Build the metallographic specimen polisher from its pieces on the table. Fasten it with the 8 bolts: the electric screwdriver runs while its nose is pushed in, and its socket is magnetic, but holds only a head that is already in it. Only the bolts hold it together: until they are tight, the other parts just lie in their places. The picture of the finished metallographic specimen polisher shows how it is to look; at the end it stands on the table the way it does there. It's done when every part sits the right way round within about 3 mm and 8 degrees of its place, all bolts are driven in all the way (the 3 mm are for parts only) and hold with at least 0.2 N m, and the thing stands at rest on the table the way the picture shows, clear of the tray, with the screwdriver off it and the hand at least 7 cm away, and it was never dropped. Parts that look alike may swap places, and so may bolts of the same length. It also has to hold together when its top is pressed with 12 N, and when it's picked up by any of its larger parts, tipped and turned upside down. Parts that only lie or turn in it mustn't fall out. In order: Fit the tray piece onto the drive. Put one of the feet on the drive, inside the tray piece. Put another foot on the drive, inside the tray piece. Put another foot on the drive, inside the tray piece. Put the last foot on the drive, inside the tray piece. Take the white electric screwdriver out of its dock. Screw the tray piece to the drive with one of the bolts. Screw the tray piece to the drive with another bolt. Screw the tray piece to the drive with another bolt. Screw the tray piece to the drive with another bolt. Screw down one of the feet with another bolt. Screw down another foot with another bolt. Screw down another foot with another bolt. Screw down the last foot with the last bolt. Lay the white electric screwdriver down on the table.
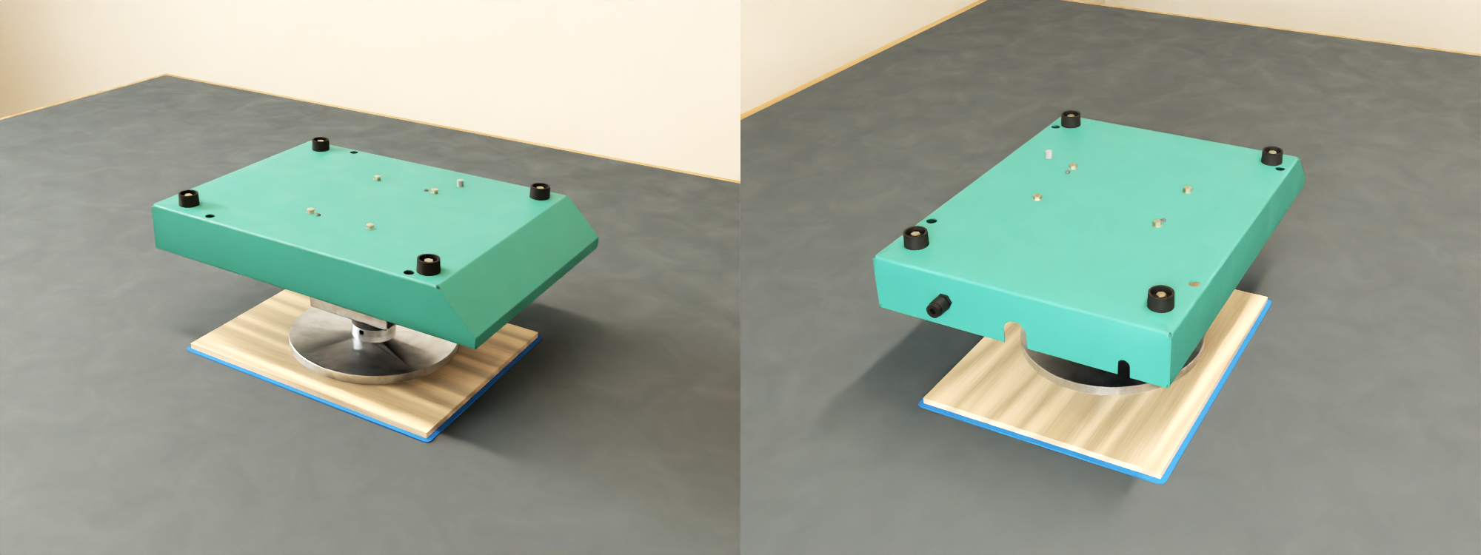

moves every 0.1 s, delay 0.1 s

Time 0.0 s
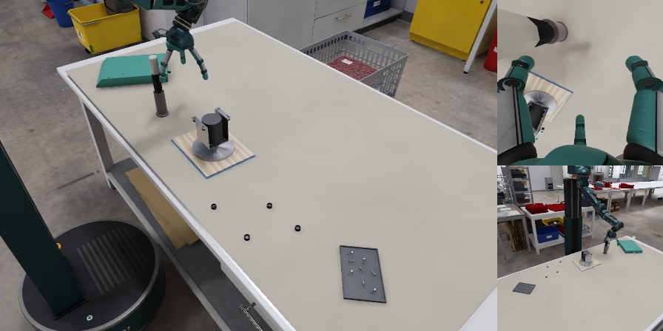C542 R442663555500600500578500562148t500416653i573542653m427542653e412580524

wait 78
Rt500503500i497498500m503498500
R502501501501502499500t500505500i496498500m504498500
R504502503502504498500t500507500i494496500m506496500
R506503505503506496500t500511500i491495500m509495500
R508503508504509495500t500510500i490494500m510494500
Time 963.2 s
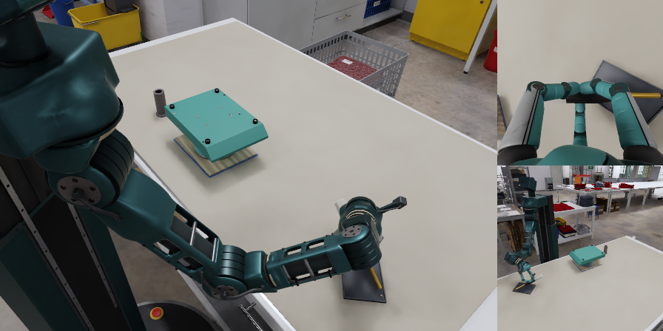C542 R567683397525584547486552415016t500491644i506504644m471517653e489669357

hold
hold
hold
R499499499
hold
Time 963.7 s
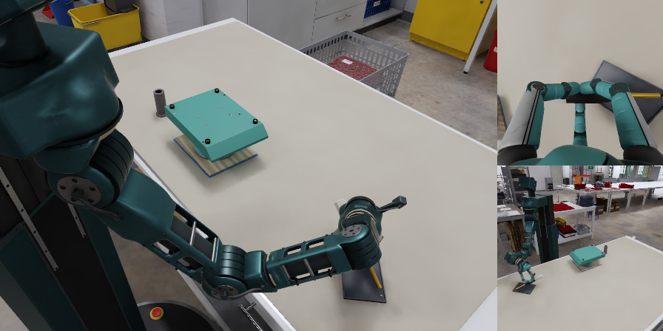C542 R567683397525584547487552415016t500491644i506504644m471517653e489669357

hold
R500499500
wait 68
R499498500
R499495501
R498493501499500501500
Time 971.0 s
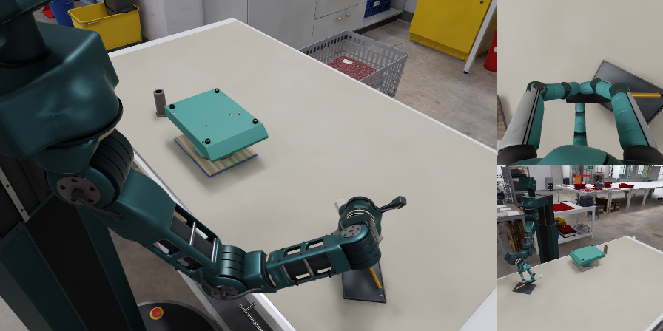C542 R567683397526584547487552415016t500491644i506504644m471517653e489669357

R497490501499501501500
R495490501498502502500
R492492501495504504500
R490495501493506506500
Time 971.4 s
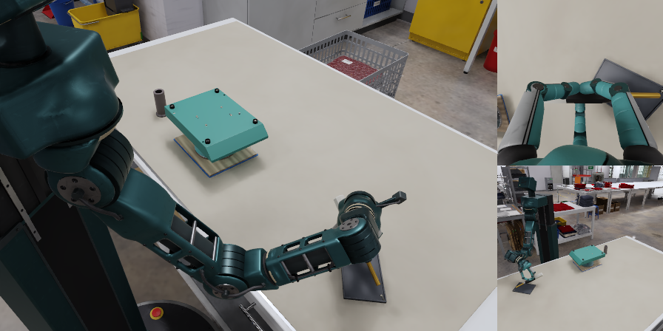C542 R566680397525586545484550415016t500491644i506504644m471517653e490668358

R487499500492508508500
R484504499491509509500
R483506499490511509500
R482507499489512509500
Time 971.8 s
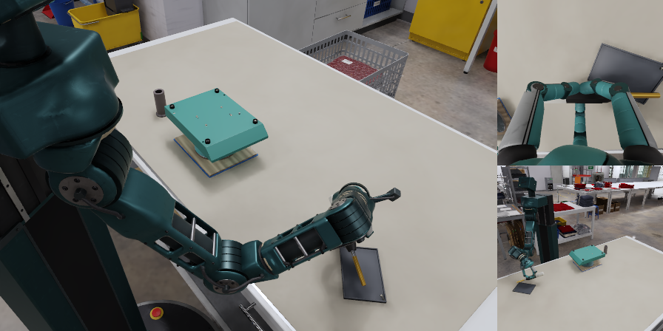C542 R560680397519593532470537412016t500491644i506504644m471517653e489669361

R481506499489512510500
R481506499490512510500
R482507499490511509500
R484509499491510507500
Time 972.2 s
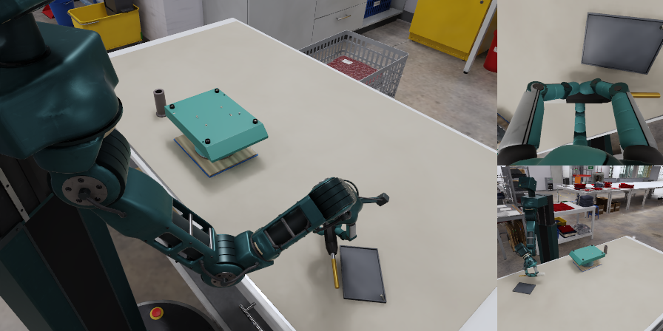C542 R552683396510598514450517415016t500491644i506504644m471517653e486670365

R486510499492509506500
R489512500494506505500
R492514500495504504500
R496515500496502502500
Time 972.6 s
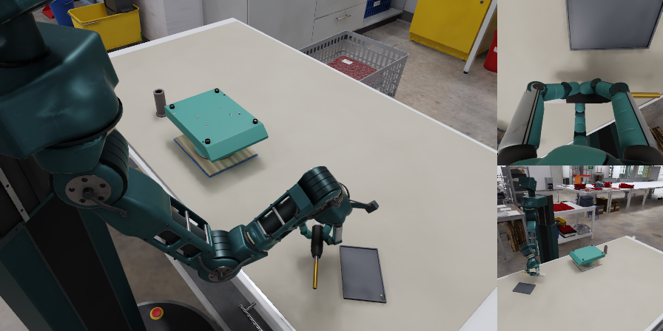C542 R546688395502600502438502421016t500491644i506504644m471517653e483672369

R498514500
R500510499499500500500
R500506499
R500503500
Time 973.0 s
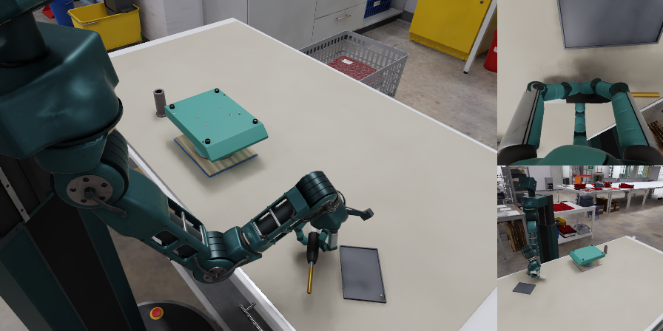C542 R545694395500600498437498423016t500491644i506504644m471517653e481673369

hold
hold
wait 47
R500501500
R500504501500501500500
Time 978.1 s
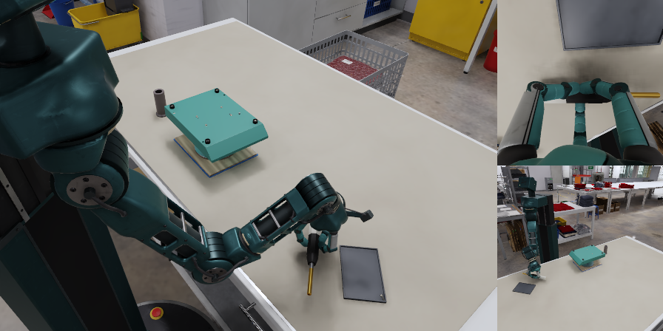C542 R545695395500600498437498423016t500491644i506504644m471517653e480674369

R499506501
R499505501
R500503500
R500502500
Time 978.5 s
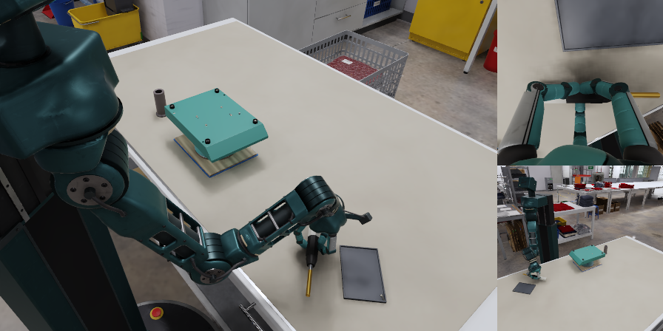C542 R545698396500600498436498423016t500491644i506504644m471517653e479674369

R500501500
R500501500m538478476
R500501500t500501500i492496495m533481482
Rt500490505i505503503m519489492
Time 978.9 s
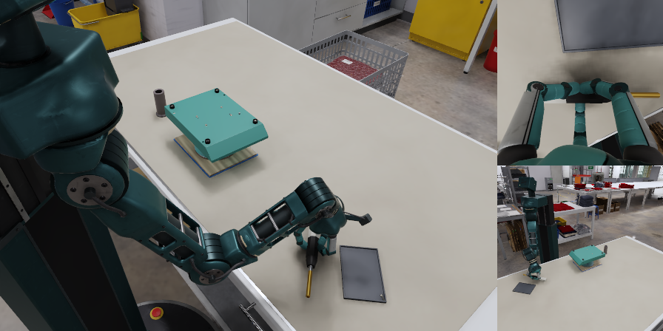C542 R545699396500600498436498423016t500491644i506504644m471517653e479674369

Rt500481508i517510508m506496499
Rt500480508i519511509m503498500
Rt500484505i519511507m503498499
Rt500494502i510506503
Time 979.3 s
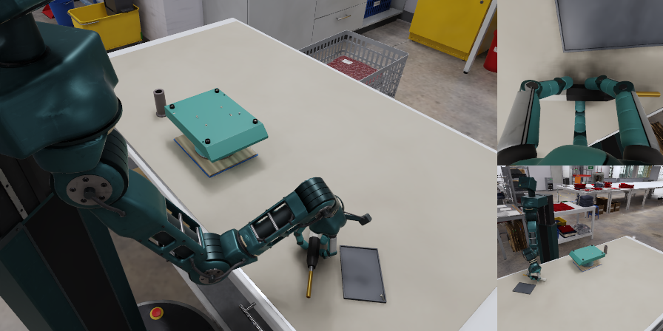C542 R545699396500600498436498423036t500475651i519511651m473516653e479674369

Rt500494500i507504500m498501499
R500500499t500500499i500500499m500500499
R499500499500501500500t500495499i503502499m495503499
R497500499499502500500t500499500i501500500m497502500
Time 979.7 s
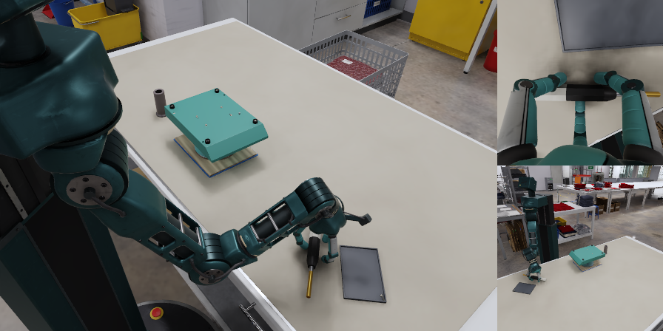C542 R545699395500600498436498423050t500466653i529517653m472516652e478674369

R496500499t500493500i506503500m493504500
R496501499499501500500t500491500i508505500m492504501
hold
R499500500
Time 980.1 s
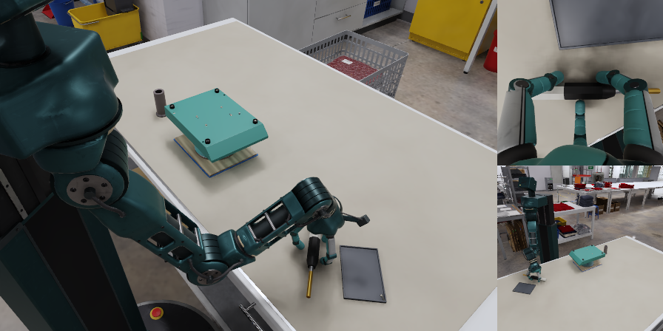C542 R543699395500600497434497425063t500460652i534520653m465520652e477675369

hold
hold
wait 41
R501501500500501500500
hold
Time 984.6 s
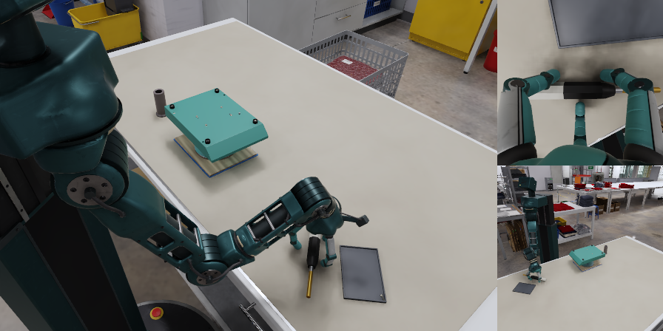C542 R543699395500600497434497425072t500456652i538522653m462522653e477675369

R502501499
R502501499500501500500t500501500i499499500m501499500
Rt500505500i496498500m504498500
hold
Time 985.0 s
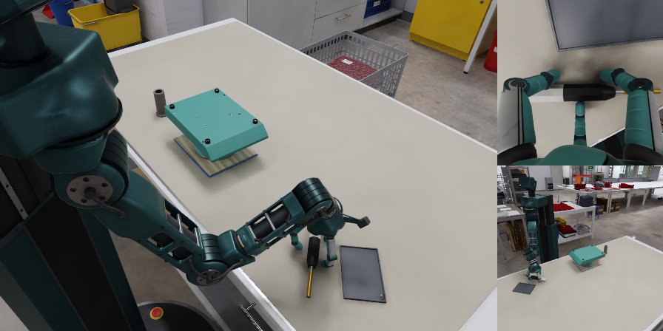C542 R544700395500600497433497426071t500456652i538522653m462522653e477675369

Rt500506499i492495498m509495498
Rt500516496i479488493m521488493
Rt500525491i469482486m531482486
Rt500532486i464479478m536479478
